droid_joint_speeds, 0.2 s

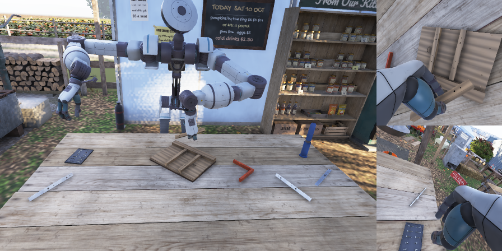R joints 79 96 -67 120 54 -61 67, 567 -582 256, 0 0 -100, 86 -51 0, 33, tips 21 31 153, 30 84 154, 6 84 154. L joints 95 34 -88 108 78 -101 82, 534 66 137, -70 9 -70, -70 -25 67, 14, tips 21 -39 153, 29 -73 155, 6 -74 155. Torso joints 488. Base. Camera 1712 -74 750, -90 10 -43, 8 100 5

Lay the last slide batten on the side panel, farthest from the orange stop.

[0.01, 0.00, 0.01, 0.00, 0.01, 0.00, 0.00, 0.73, 0.000, 0.000, 0.000, 0.000, 0.000, 0.000, 0.000, 0.000, 0.000, 0.16, -0.25, -0.24, 0.10, -0.27, -0.01, 0.90, 1.00, 0.000, 0.000, 0.000, 0.000, 0.000, 0.000, 0.000, 0.000, 0.000, -0.003, 0.000, 0.000, 0.00]
